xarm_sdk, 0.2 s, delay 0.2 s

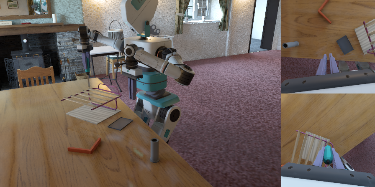R 363 -293 1045, 0 1 -100, -87 -50 -1, 28. L 371 290 989, 0 0 -100, 0 -100 0, 12. Base. Camera 1086 1335 1477, -56 -76 -35, -80 60 -2
right.set_servo_cartesian([363.2, -293.1, 1045.4, -179.6, 0.1, -59.9])
right.set_gripper_position(186)
left.set_servo_cartesian([371.3, 290.2, 988.8, -180.0, 0.0, 0.2])
left.set_gripper_position(77)
base.move(0.0, 0.0, 0.0)

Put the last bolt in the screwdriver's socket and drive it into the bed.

right.set_servo_cartesian([363.1, -293.1, 1042.7, -179.7, 0.1, -59.9])
right.set_gripper_position(0)
left.set_servo_cartesian([371.1, 290.3, 988.8, -180.0, 0.0, 0.2])
base.move(-0.2, 0.1, 0.0)
